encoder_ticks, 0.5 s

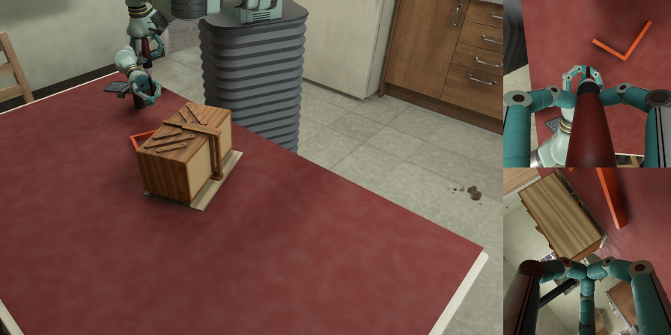R joints 54 13 -80 68 -61 56 -45, 461 157 109, -23 92 -31, -80 -36 -48, 0, tips 0 -8 132, 7 4 132, -7 4 132. L joints 100 36 -96 111 -116 107 102, 459 155 268, -1 2 -100, 47 89 1, 27, tips 0 24 132, 17 -11 131, -17 -11 131. Torso joints 400. Base. Camera 627 1545 835, -29 -74 -61, -93 38 -1
2667,2192,1139,2818,1348,2681,1539,0,0,-8,132,7,4,132,-7,4,132,3191,2459,951,3306,727,3261,3211,27,0,24,132,17,-11,131,-17,-11,131,400,0,0,2048

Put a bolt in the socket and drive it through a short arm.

2667,2192,1139,2818,1348,2682,1539,0,0,-3,129,3,2,130,-5,0,130,3224,2458,917,3314,756,3226,2882,12,0,14,126,-6,0,110,4,-4,116,400,0,0,2048
